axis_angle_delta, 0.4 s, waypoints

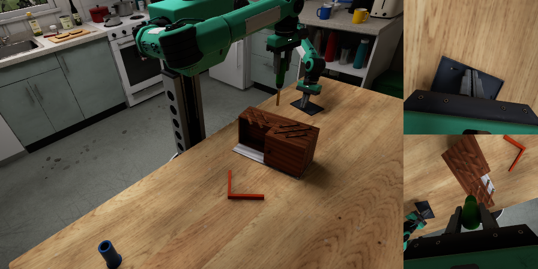R 521 3 1146, 0 0 -100, -20 -98 0, 34. L 439 369 787, 1 -26 -97, -100 -4 0, 2. Base. Camera 1002 -740 1544, -63 47 -61, 65 75 -10

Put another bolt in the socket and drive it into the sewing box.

right position: 4.7 8.7 0.0; rotation: 0.26 -0.96 0.12 0.2; gripper: 0.0
left position: 0.1 0.2 -0.5; rotation: 1.00 0.05 0.01 14.1; gripper: 0.0
base: 0.0 0.0 0.0
